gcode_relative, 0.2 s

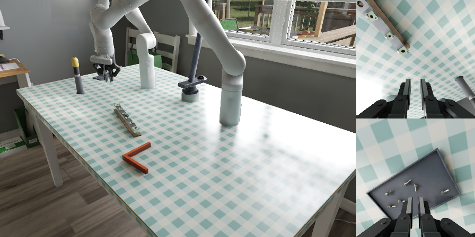R 167 -718 815, 0 0 -100, 95 -31 0, 8. L 426 -115 955, -18 -38 -91, 71 -69 15, 15. Camera 981 1032 1339, -59 -68 -44, -76 65 -1

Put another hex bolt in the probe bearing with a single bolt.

T1 G91 G1 X0.5 Y2.8 Z-6.6 A-2.9 B0.9 C-0.8 S9.0
